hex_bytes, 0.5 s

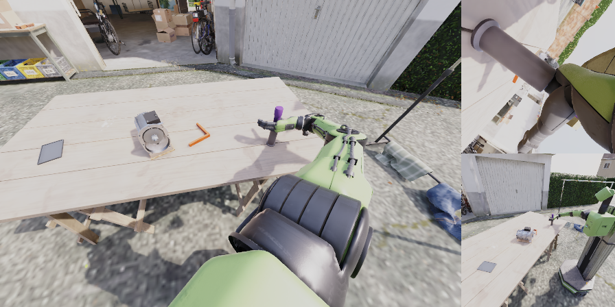R 192 487 640, -59 8 81, -79 13 -59, 96, tips 16 -12 123, 21 102 125, 4 106 126, -12 105 122. Base. Head -48 50. Camera 612, 0 76 64, 100 0 0

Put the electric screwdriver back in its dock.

81281A6C8718809801000800800800800800800800800800800800800800800800800800
